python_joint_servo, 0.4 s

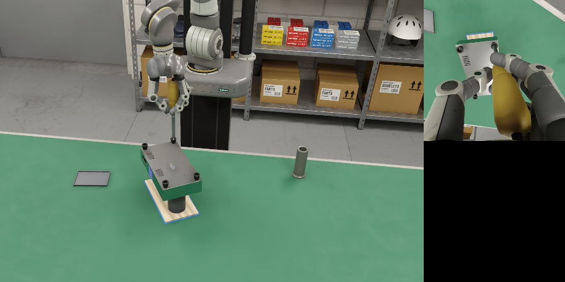R joints 21 2 10 118 -12 69 -145, 477 -52 288, 5 10 -99, -37 93 8, 19, tips 0 -12 176, 30 2 174, 0 30 179, -30 1 173. Torso joints 714. Base. Camera 1739 199 1031, -82 -8 -56, -11 99 3
arm.servo_j([0.373, 0.030, 0.176, 2.064, -0.201, 1.203, -2.539])
arm.gripper.move(0.019)
arm.move_thumb(0.000, -0.012, 0.176)
arm.move_index(0.030, 0.002, 0.174)
arm.move_middle(0.000, 0.030, 0.179)
arm.move_ring(-0.030, 0.001, 0.173)
torso.move(0.714)
base.move(0.000, 0.000, 0.000)

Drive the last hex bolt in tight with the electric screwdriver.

arm.servo_j([0.372, 0.035, 0.176, 2.067, -0.198, 1.194, -2.537])
arm.gripper.move(0.004)
arm.move_thumb(0.000, 0.005, 0.167)
arm.move_index(0.030, 0.006, 0.176)
arm.move_middle(0.000, -0.005, 0.166)
